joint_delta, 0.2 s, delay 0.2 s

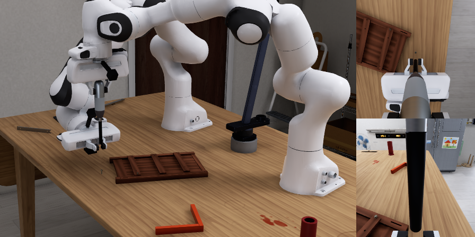R joints 25 38 -13 117 103 82 26, 581 -55 108, 0 99 -17, 100 0 0, 15. L joints -8 33 58 93 -30 71 -34, 582 -44 304, 0 1 -100, 100 0 0, 32. Camera 1359 1529 774, -54 -78 -31, -83 56 2

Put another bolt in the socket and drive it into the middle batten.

L500495502492505511497468
